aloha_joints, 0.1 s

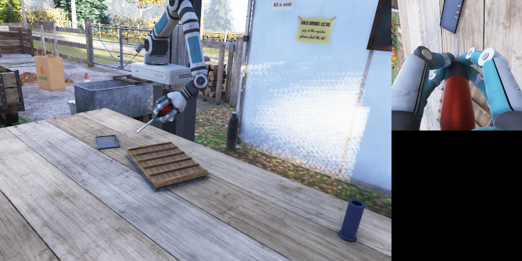R joints -72 45 110 -57 63 5, 367 351 900, 63 -46 -62, -11 74 -66, 20, tips 0 -19 145, 18 -5 145, 10 15 145, -11 14 145, -17 -6 146. Torso joints 716. Base. Camera 1209 1268 1293, -73 -59 -34, -65 76 5
[-1.262, 0.779, 1.914, -0.992, 1.096, 0.090, 0.13, 0.000, -0.019, 0.145, 0.018, -0.005, 0.145, 0.010, 0.015, 0.145, -0.011, 0.014, 0.145, -0.017, -0.006, 0.146, 0.716, 0.000, 0.000, 0.000]

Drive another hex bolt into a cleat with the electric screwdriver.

[-1.292, 0.826, 1.985, -1.124, 1.136, -0.054, 0.03, 0.002, 0.000, 0.133, -0.010, 0.007, 0.123, -0.004, -0.004, 0.130, 0.007, -0.010, 0.123, 0.011, 0.000, 0.127, 0.716, 0.000, 0.000, 0.000]
